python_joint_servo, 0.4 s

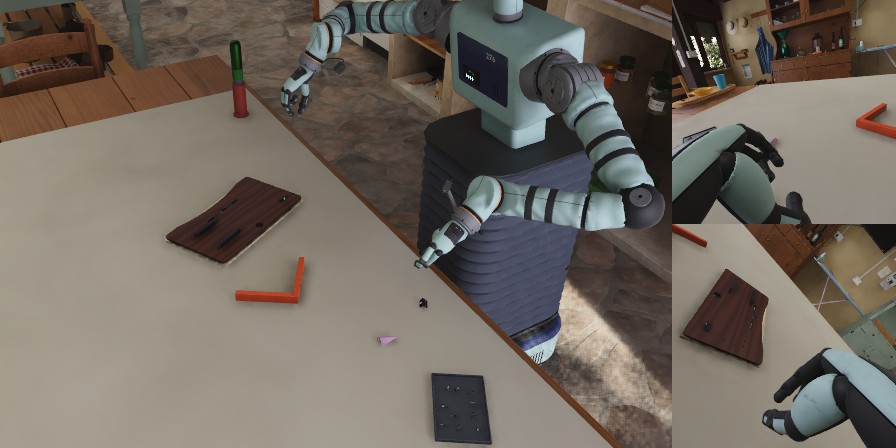R joints 36 74 -22 129 80 -94 83, 473 -287 162, -1 0 -100, 100 0 -1, 4, tips 13 27 104, 13 51 105, 5 37 63. L joints 16 69 -34 131 21 -74 145, 473 285 72, 48 -38 -79, -73 -67 -13, 19, tips 13 -17 90, 14 -61 91, 6 -36 62. Torso joints 205. Base. Camera 1173 1195 1003, -39 -70 -59, -88 48 0
right.servo_j([0.630, 1.293, -0.384, 2.244, 1.397, -1.647, 1.455])
right.gripper.move(0.004)
right.move_thumb(0.013, 0.027, 0.104)
right.move_index(0.013, 0.051, 0.105)
right.move_middle(0.005, 0.037, 0.063)
left.servo_j([0.280, 1.208, -0.591, 2.282, 0.371, -1.295, 2.536])
left.gripper.move(0.019)
left.move_thumb(0.013, -0.017, 0.090)
left.move_index(0.014, -0.061, 0.091)
left.move_middle(0.006, -0.036, 0.062)
torso.move(0.205)
base.move(0.000, 0.000, 0.000)

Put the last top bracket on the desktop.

right.servo_j([0.625, 1.286, -0.389, 2.240, 1.387, -1.644, 1.453])
right.gripper.move(0.005)
right.move_index(0.013, 0.052, 0.105)
left.servo_j([0.081, 1.270, -0.395, 2.231, 0.456, -1.237, 2.628])
torso.move(0.208)
